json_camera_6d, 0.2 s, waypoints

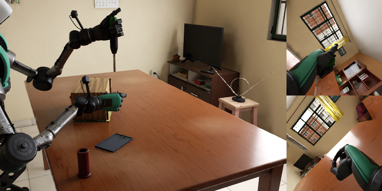R -113 -5 1305, 16 -19 97, 99 5 -16, 0, tips 18 40 106, 19 52 108, 7 45 63, -10 43 56, -22 42 51. L -89 -294 1186, 72 -1 -70, -64 37 -67, 0, tips 66 -95 79, 21 -37 82, 6 -28 70, -11 -29 70, -29 -44 75. Base. Camera 582, 0 -95 -30
{"right": {"position": [-0.113, -0.005, 1.305], "rotation": [0.018, -0.980, -0.196, 0.986, 0.049, -0.157], "gripper": 0.000, "thumb": [0.018, 0.040, 0.106], "index": [0.019, 0.052, 0.108], "middle": [0.007, 0.045, 0.063], "ring": [-0.010, 0.043, 0.056], "little": [-0.022, 0.042, 0.051]}, "left": {"position": [-0.089, -0.294, 1.186], "rotation": [-0.268, -0.928, -0.260, -0.642, 0.373, -0.670], "gripper": 0.000, "thumb": [0.066, -0.095, 0.079], "index": [0.021, -0.037, 0.082], "middle": [0.006, -0.028, 0.070], "ring": [-0.011, -0.029, 0.070], "little": [-0.029, -0.044, 0.075]}, "base": [0.000, 0.000, 0.000]}

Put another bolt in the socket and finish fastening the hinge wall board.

{"right": {"position": [-0.107, -0.012, 1.307], "rotation": [-0.022, -0.941, -0.339, 0.966, 0.068, -0.251], "gripper": 0.000, "thumb": [0.019, 0.043, 0.105], "index": [0.020, 0.049, 0.106], "middle": [0.007, 0.045, 0.063], "ring": [-0.010, 0.042, 0.056], "little": [-0.021, 0.042, 0.051]}, "left": {"position": [-0.076, -0.300, 1.176], "rotation": [-0.269, -0.925, -0.269, -0.616, 0.380, -0.691], "gripper": 0.000, "thumb": [0.064, -0.096, 0.080], "index": [0.021, -0.036, 0.079], "middle": [0.006, -0.030, 0.066], "ring": [-0.011, -0.030, 0.066], "little": [-0.029, -0.043, 0.075]}, "base": [0.000, 0.000, 0.000]}
